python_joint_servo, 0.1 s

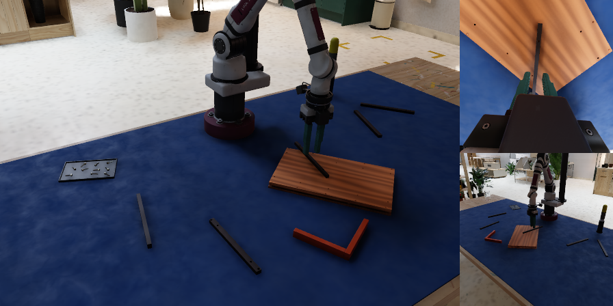R joints -14 30 123 -8 32 18, 319 80 57, -1 0 -100, -22 -98 0, 24. Camera 1036 -634 653, -72 45 -53, 52 85 1
arm.servo_j([-0.246, 0.520, 2.147, -0.145, 0.554, 0.321])
arm.gripper.move(0.024)

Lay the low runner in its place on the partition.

arm.servo_j([-0.246, 0.532, 2.147, -0.142, 0.541, 0.326])
